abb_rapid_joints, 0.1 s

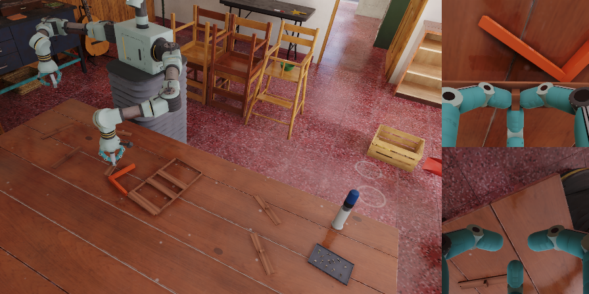R joints 88 65 -87 119 -126 111 64, 415 -329 140, 0 0 -100, -69 72 0, 30, tips 0 -23 133, 20 11 133, -20 11 132. L joints 79 45 -88 80 -128 100 61, 563 323 52, 1 0 -100, 55 84 0, 8, tips 0 13 132, 11 -6 133, -9 -6 133. Torso joints 311. Base. Camera 1140 1224 997, -66 -39 -64, -57 82 8
T_ROB_R: MoveAbsJ [88.5,65.2,-87.5,118.9,-126.3,110.9,63.8], vmax, fine, tool0;
T_ROB_R: g_MoveTo 29.7;
T_ROB_R: Set_thumb [0.0,-22.9,132.8];
T_ROB_R: Set_index [19.8,11.4,132.6];
T_ROB_R: Set_middle [-19.8,11.3,132.5];
T_ROB_L: MoveAbsJ [79.5,45.5,-87.7,80.0,-127.5,100.0,60.7], vmax, fine, tool0;
T_ROB_L: g_MoveTo 7.9;
T_ROB_L: Set_thumb [0.0,12.6,132.5];
T_ROB_L: Set_index [10.6,-6.0,132.6];
T_ROB_L: Set_middle [-9.4,-5.6,132.6];
Set_torso [310.5];
Set_base [0.0,0.0,0.0];

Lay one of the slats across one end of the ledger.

T_ROB_R: MoveAbsJ [88.4,65.2,-87.4,118.9,-126.3,110.8,63.9], vmax, fine, tool0;
T_ROB_R: g_MoveTo 29.5;
T_ROB_R: Set_thumb [0.0,-22.7,132.8];
T_ROB_R: Set_index [19.5,11.4,132.6];
T_ROB_R: Set_middle [-20.3,11.1,132.9];
T_ROB_L: MoveAbsJ [77.3,55.0,-85.7,88.3,-128.4,100.4,71.7], vmax, fine, tool0;
T_ROB_L: g_MoveTo 0.0;
T_ROB_L: Set_thumb [0.0,10.9,131.3];
T_ROB_L: Set_index [8.3,-3.3,130.6];
T_ROB_L: Set_middle [-8.4,-5.2,132.2];
Set_base [0.0,-0.2,0.0];
